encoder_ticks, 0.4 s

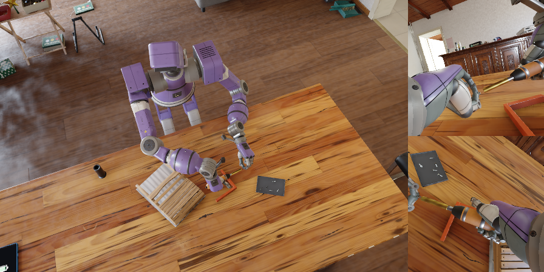R joints 95 9 -74 64 66 -84 50, 540 33 844, -55 7 -83, 84 8 -54, 0, tips 63 97 79, 21 35 82, 6 27 64, -11 28 57. L joints 23 34 -18 116 -15 -38 73, 537 197 847, 59 -27 -76, -80 -31 -52, 0, tips 18 -40 107, 20 -52 108, 7 -45 62, -10 -43 56. Torso joints 418. Base. Camera 1222 -160 2397, -52 12 -84, 34 94 -7
3130,2149,1204,2772,2800,1093,2615,0,63,97,79,21,35,82,6,27,64,-11,28,57,2311,2432,1840,3373,1873,1620,2877,0,18,-40,107,20,-52,108,7,-45,62,-10,-43,56,418,0,0,2048

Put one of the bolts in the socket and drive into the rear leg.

3131,2151,1205,2776,2799,1093,2617,0,64,95,80,21,35,74,6,30,59,-12,31,52,2326,2427,1824,3383,1866,1597,2880,0,19,-50,101,21,-41,99,7,-45,62,-10,-43,56,418,0,0,2048
